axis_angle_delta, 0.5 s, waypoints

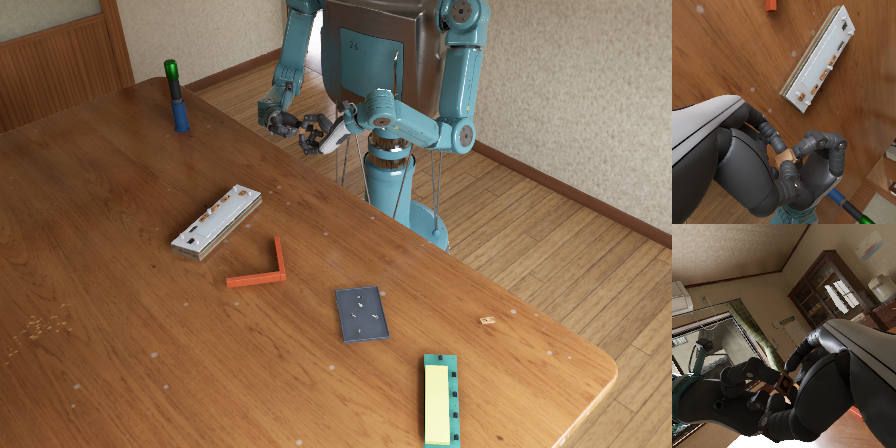R 498 21 197, 6 100 2, 93 -6 35, 19, tips 17 23 106, 17 71 108, 6 44 74. L 495 4 196, 0 -100 1, -34 1 94, 4, tips 17 -34 106, 18 -60 107, 6 -44 63. Base. Camera 1599 821 1044, -64 -42 -64, -54 84 -1

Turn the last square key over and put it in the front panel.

right gripper: 0.9; thumb: 0.1 0.5 0.0; index: 0.1 -0.9 0.0; middle: 0.0 0.0 -0.1
left gripper: 0.0; thumb: 0.1 -0.4 -0.2; index: 0.0 0.4 -0.2; middle: 0.0 0.0 0.0
